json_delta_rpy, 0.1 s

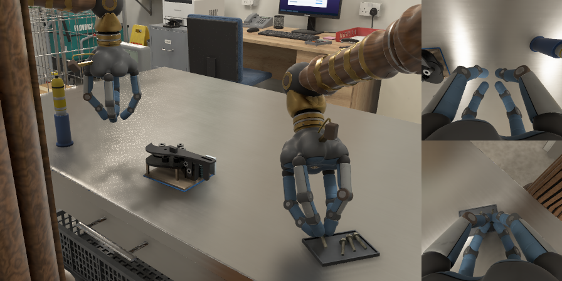R 310 -472 45, -62 -16 -77, 35 82 -45, 8, tips 0 -10 179, 11 2 179, 1 17 178, -17 -1 178. L 676 44 108, 0 0 -100, -23 97 0, 29, tips 0 24 179, 24 0 179, 0 -24 179, -23 1 179. Base. Camera -404 -375 488, 92 14 -37, 15 -99 1

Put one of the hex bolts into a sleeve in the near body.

{"right": {"position": {"x": 0.0, "y": -0.1, "z": 1.2}, "grip": 0.00}, "left": {"grip": 0.14}}
